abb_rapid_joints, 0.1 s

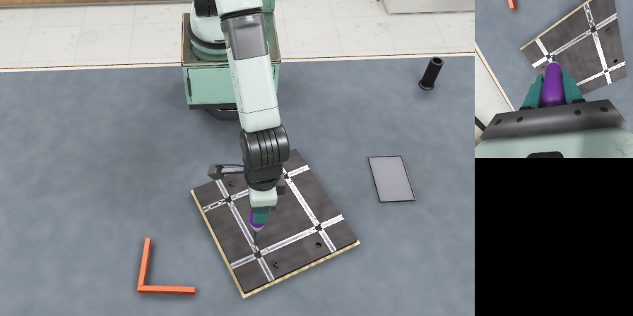R joints -3 41 6 95 -6 44 -80, 515 40 204, 0 0 -100, -100 -4 0, 34. Camera 1001 -31 1071, -58 3 -81, 5 100 0
MoveAbsJ [-3.4,40.8,6.3,95.0,-5.8,44.5,-79.9], vmax, fine, tool0;
g_MoveTo 34.4;

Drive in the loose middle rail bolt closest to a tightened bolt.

MoveAbsJ [-3.2,41.6,6.1,95.2,-6.0,43.4,-80.1], vmax, fine, tool0;
g_MoveTo 24.5;
